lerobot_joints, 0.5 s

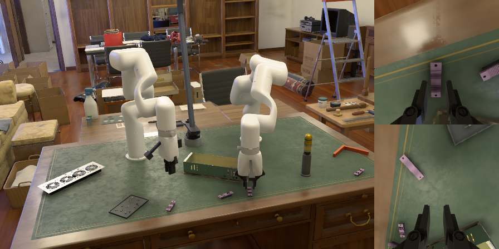R joints 19 6 -7 123 1 51 82, 526 -230 151, 0 1 -100, -95 -32 -1, 20. L joints 3 37 24 99 -19 48 17, 596 97 53, 0 0 -100, -31 -95 0, 26. Camera 1867 -446 856, -91 20 -36, 23 97 -5
{"right_j1.pos": 19.1, "right_j2.pos": 6.5, "right_j3.pos": -7.2, "right_j4.pos": 122.7, "right_j5.pos": 1.3, "right_j6.pos": 50.8, "right_j7.pos": 82.4, "right_grip.pos": 22, "left_j1.pos": 2.8, "left_j2.pos": 36.8, "left_j3.pos": 24.2, "left_j4.pos": 99.0, "left_j5.pos": -19.4, "left_j6.pos": 48.4, "left_j7.pos": 17.4, "left_grip.pos": 29}

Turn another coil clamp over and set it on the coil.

{"right_j1.pos": 19.1, "right_j2.pos": 6.5, "right_j3.pos": -7.2, "right_j4.pos": 122.6, "right_j5.pos": 1.3, "right_j6.pos": 50.8, "right_j7.pos": 82.4, "right_grip.pos": 22, "left_j1.pos": 3.4, "left_j2.pos": 38.9, "left_j3.pos": 23.3, "left_j4.pos": 99.4, "left_j5.pos": -20.3, "left_j6.pos": 46.0, "left_j7.pos": 17.9, "left_grip.pos": 29}
